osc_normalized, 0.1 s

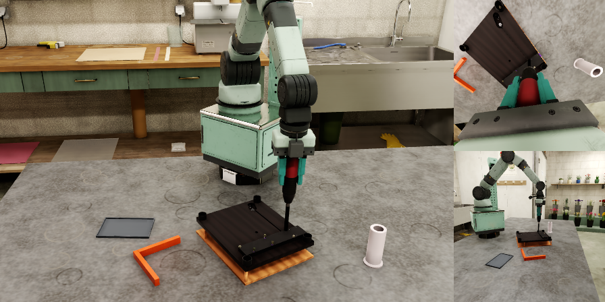R 299 357 215, -1 -2 -100, -67 74 -1, 34. Camera 1141 840 712, -71 -58 -40, -63 78 0

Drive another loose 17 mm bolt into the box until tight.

[0.003, 0.004, 0.012, 0.001, -0.003, 0.021, 0.97]
